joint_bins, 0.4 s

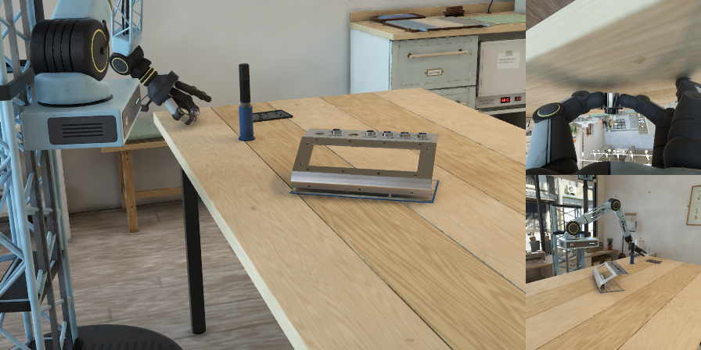R joints -78 56 14 95 -74 61 66, 282 692 18, 72 -3 -70, 17 98 13, 19, tips 0 -24 158, 30 109 169, 0 18 160, -30 109 169. Torso joints 458. Camera 408 -1680 579, 3 95 -31, 100 -4 -3

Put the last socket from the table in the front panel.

128 129 128 127 128 128 128 7 128 128 128 128 130 127 128 128 128 128 130 126 128
